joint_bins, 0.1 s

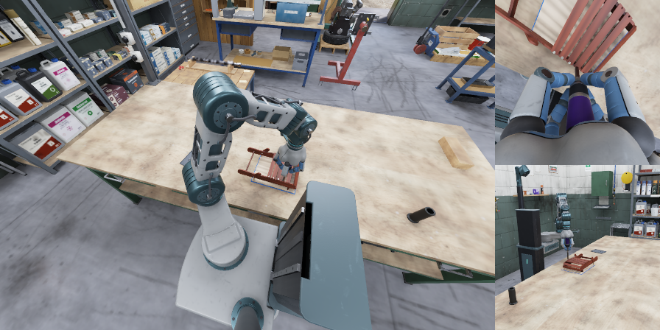R joints 52 88 12 114 -1 52 53, -103 -358 173, -1 -3 -100, -98 22 1, 20, tips 0 -19 156, 20 0 156, 0 19 156, -20 0 154. Torso joints 576. Base. Head -75 54. Camera -41 93 778, 15 -57 -81, -97 -26 0

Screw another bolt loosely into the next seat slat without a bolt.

128 128 128 128 128 128 128 9 128 128 128 129 128 129 128 128 128 128 128 128 128 128 128 128 128 128
